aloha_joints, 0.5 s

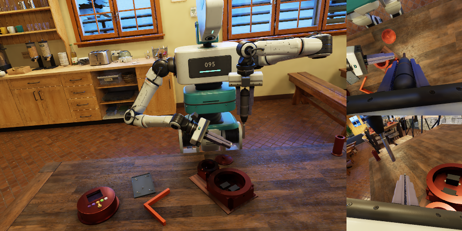R joints 10 38 -48 126 -123 38 1, 338 51 150, 25 88 -41, 80 -43 -41, 2. L joints 107 38 -88 122 108 -93 74, 340 117 311, 0 0 -100, 19 98 0, 36. Torso joints 405. Base. Camera 1256 -121 718, -91 -7 -40, -3 99 -10
[1.871, 0.658, -1.534, 2.132, 1.890, -1.624, 1.292, 0.28, 0.167, 0.669, -0.835, 2.194, -2.142, 0.663, 0.010, 0.01, 0.405, 0.000, 0.000, 0.000]

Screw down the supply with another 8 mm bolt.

[1.873, 0.658, -1.532, 2.132, 1.893, -1.625, 1.293, 0.00, 0.245, 0.592, -1.052, 2.070, -2.166, 0.392, -0.487, 0.00, 0.405, 0.000, 0.000, 0.000]
